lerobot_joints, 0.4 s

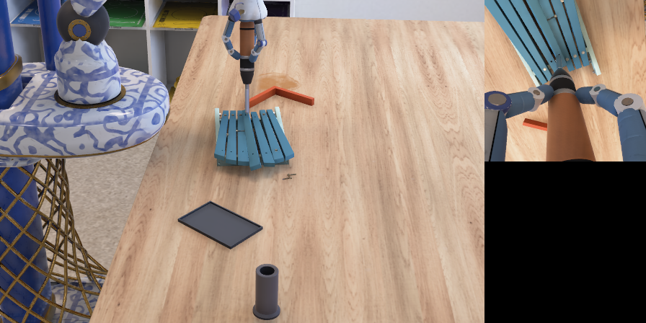R joints -6 24 33 113 -20 54 -84, 398 198 186, -3 -10 -99, -69 72 -5, 29, tips 0 -23 145, 17 12 144, -19 14 146. Torso joints 529. Base. Camera 531 -1639 903, -7 87 -48, 100 8 0
{"j1.pos": -5.8, "j2.pos": 23.6, "j3.pos": 32.7, "j4.pos": 112.7, "j5.pos": -20.1, "j6.pos": 54.1, "j7.pos": -83.7, "grip.pos": 20, "thumb_x.pos": 0.0, "thumb_y.pos": -23.3, "thumb_z.pos": 144.6, "index_x.pos": 16.8, "index_y.pos": 12.0, "index_z.pos": 144.0, "middle_x.pos": -19.1, "middle_y.pos": 13.9, "middle_z.pos": 145.8, "t1.pos": 528.5, "forward.pos": 0.0, "left.pos": 0.0, "turn_left.pos": 0.0}

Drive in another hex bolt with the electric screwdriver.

{"j1.pos": 0.4, "j2.pos": 21.8, "j3.pos": 34.4, "j4.pos": 115.3, "j5.pos": -15.3, "j6.pos": 50.4, "j7.pos": -90.7, "grip.pos": 10, "thumb_x.pos": -2.0, "thumb_y.pos": -4.9, "thumb_z.pos": 136.1, "index_x.pos": -0.7, "index_y.pos": 1.4, "index_z.pos": 133.8, "middle_x.pos": 6.9, "middle_y.pos": -5.1, "middle_z.pos": 126.8, "t1.pos": 528.6, "forward.pos": 0.0, "left.pos": 0.1, "turn_left.pos": 0.0}
